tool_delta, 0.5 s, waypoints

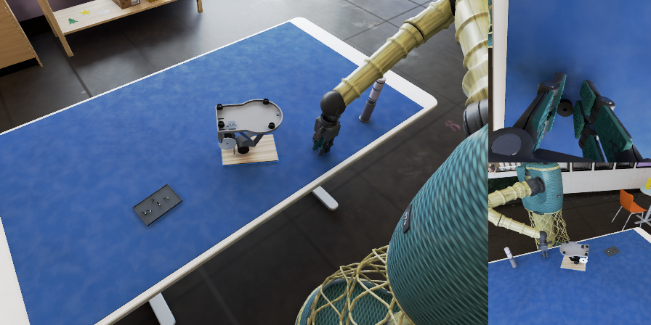R 311 955 816, 3 100 1, -53 1 84, 23. Base. Camera 981, 0 79 61, 100 0 0

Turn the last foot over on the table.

R499499496500514500495 B500500500
